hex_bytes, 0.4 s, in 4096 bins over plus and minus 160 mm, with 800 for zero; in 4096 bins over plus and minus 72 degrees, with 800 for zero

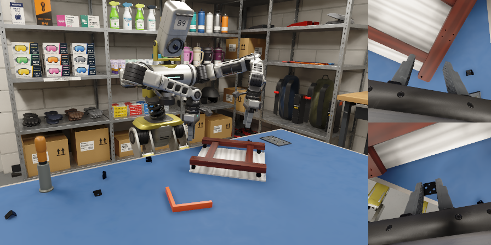R 39 412 1245, -2 100 1, -31 1 -95, 23. L 302 347 1264, -14 99 0, 2 0 100, 53. Base. Camera 507, 0 26 96, 100 -1 0

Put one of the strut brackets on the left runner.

81F86C6B08AA672B79D0EC5175B5D285B8F065795D800800800
